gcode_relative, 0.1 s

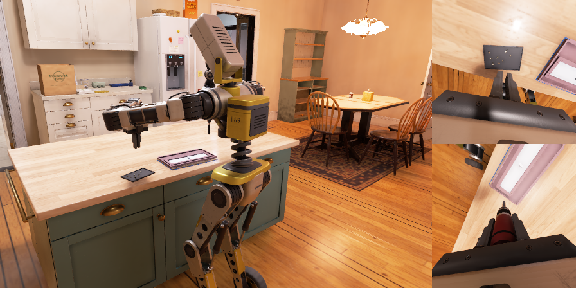R 405 -303 285, 0 0 -100, 84 54 0, 35. L 472 176 161, 1 0 -100, -11 -99 0, 8. Base. Camera -730 1027 620, 60 -74 -30, -77 -63 2

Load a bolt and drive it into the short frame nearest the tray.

T1 G91 G1 X3.3 Y23.5 Z-0.3 A-0.1 B0.1 C4.3 S0.0
T2 G91 G1 X-0.5 Y0.3 Z0.0 A0.0 B0.0 C0.0 S9.0
